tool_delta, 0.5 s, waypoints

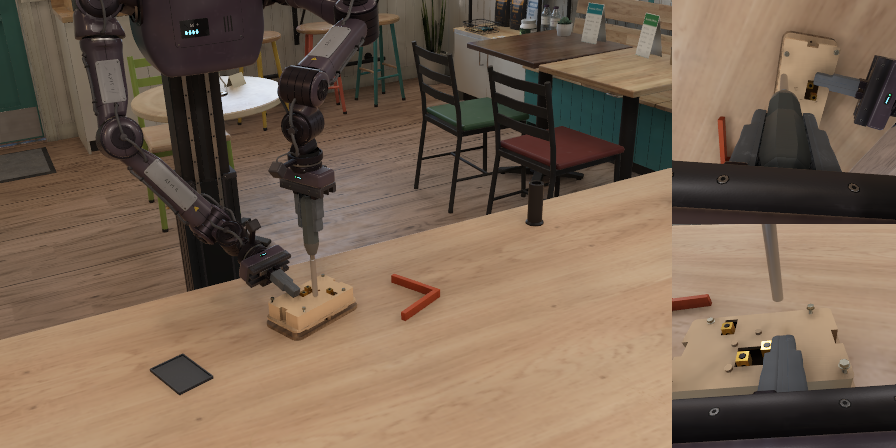R -139 835 1520, 67 32 -67, -71 1 -71, 0. L -88 657 1475, 0 100 0, -76 0 65, 31. Base. Camera 1662, -2 41 91, 100 5 0

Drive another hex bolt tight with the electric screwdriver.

R494501499500498499501 L535503507501501500469 B500501500
